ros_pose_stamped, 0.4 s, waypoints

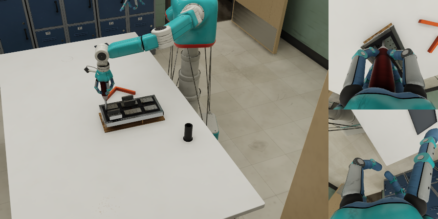R 377 -280 253, 0 0 -100, 60 -80 0, 13, tips 0 -13 111, 94 0 110, 0 13 111, -92 0 112. L 486 592 182, 3 1 -100, 50 -86 1, 26, tips 0 20 122, 19 0 122, 0 -19 122, -18 0 122. Base. Camera 239 2112 1233, -3 -79 -61, -100 3 1
right_pose: {position: {x: 0.3774, y: -0.2800, z: 0.2527}, orientation: {x: -0.949, y: -0.314, z: -0.001, w: 0.002}}
right_gripper: {position: 0.0128}
right_thumb: {thumb_x: 0.0000, thumb_y: -0.0130, thumb_z: 0.1113}
right_index: {index_x: 0.0945, index_y: 0.0000, index_z: 0.1101}
right_middle: {middle_x: 0.0000, middle_y: 0.0131, middle_z: 0.1112}
right_ring: {ring_x: -0.0922, ring_y: 0.0000, ring_z: 0.1120}
left_pose: {position: {x: 0.4855, y: 0.5919, z: 0.1822}, orientation: {x: -0.965, y: -0.261, z: -0.018, w: 0.001}}
left_gripper: {position: 0.0255}
left_thumb: {thumb_x: 0.0000, thumb_y: 0.0202, thumb_z: 0.1219}
left_index: {index_x: 0.0189, index_y: 0.0000, index_z: 0.1218}
left_middle: {middle_x: 0.0000, middle_y: -0.0187, middle_z: 0.1216}
left_ring: {ring_x: -0.0179, ring_y: 0.0000, ring_z: 0.1215}
base: {forward: 0.0000, left: 0.0000, turn_left: 0.000}

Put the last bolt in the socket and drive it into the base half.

right_pose: {position: {x: 0.3781, y: -0.2792, z: 0.2526}, orientation: {x: -0.949, y: -0.315, z: -0.001, w: 0.001}}
right_gripper: {position: 0.0133}
right_thumb: {thumb_x: 0.0000, thumb_y: -0.0136, thumb_z: 0.1112}
right_index: {index_x: 0.0975, index_y: 0.0000, index_z: 0.1071}
right_middle: {middle_x: 0.0000, middle_y: 0.0137, middle_z: 0.1111}
right_ring: {ring_x: -0.0953, ring_y: 0.0000, ring_z: 0.1090}
left_pose: {position: {x: 0.4850, y: 0.5919, z: 0.1734}, orientation: {x: -0.966, y: -0.260, z: -0.013, w: 0.001}}
left_gripper: {position: 0.0108}
left_thumb: {thumb_x: 0.0010, thumb_y: -0.0078, thumb_z: 0.1039}
left_index: {index_x: -0.0201, index_y: -0.0010, index_z: 0.0908}
left_middle: {middle_x: 0.0040, middle_y: 0.0203, middle_z: 0.0896}
left_ring: {ring_x: 0.0161, ring_y: -0.0020, ring_z: 0.0975}
base: {forward: -0.0003, left: 0.0000, turn_left: 0.000}
